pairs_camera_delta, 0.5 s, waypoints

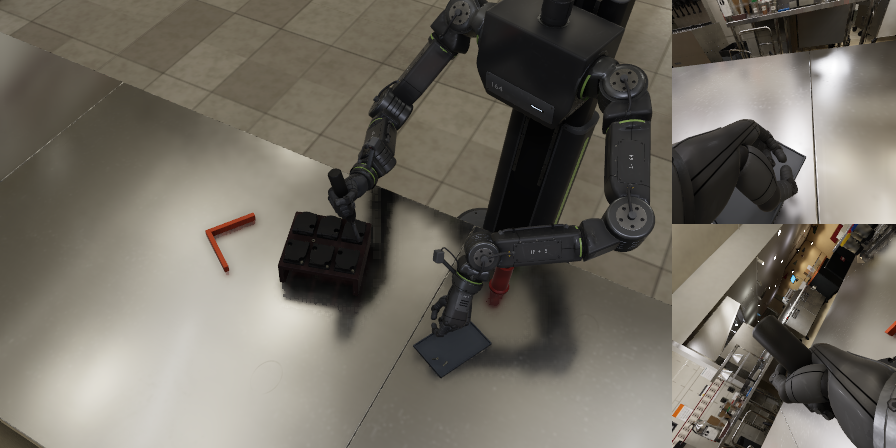R 24 -26 1410, 15 64 -75, -98 20 -2, 0, tips 30 55 85, 16 30 59, 4 29 59, -8 25 56, -18 25 53. L 211 216 1472, -44 44 78, 1 -87 50, 0, tips 15 -30 89, 15 -49 91, 6 -37 60, -8 -34 53, -17 -33 48. Base. Camera 1326, 0 -65 -76

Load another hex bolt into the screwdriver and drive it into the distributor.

R: position x=+23 y=+63 z=-24 rotation rx=-3.9 ry=+19.0 rz=-15.4 thumb thumb_x=-1 thumb_y=+3 thumb_z=-2 index index_x=+2 index_y=+7 index_z=-12 middle middle_x=+1 middle_y=+9 middle_z=-10 ring ring_x=-1 ring_y=+11 ring_z=-12 little little_x=+0 little_y=+10 little_z=-15 | L: position x=+22 y=+62 z=-10 rotation rx=-8.5 ry=+13.8 rz=-15.8 grip=+1 thumb thumb_x=+0 thumb_y=+0 thumb_z=+1 index index_x=+0 index_y=+0 index_z=+1 middle middle_x=+0 middle_y=+0 middle_z=+2 ring ring_x=+0 ring_y=+0 ring_z=+2 little little_x=+0 little_y=+0 little_z=+2 | base forward=+0 left=+0 turn_left=+0.0
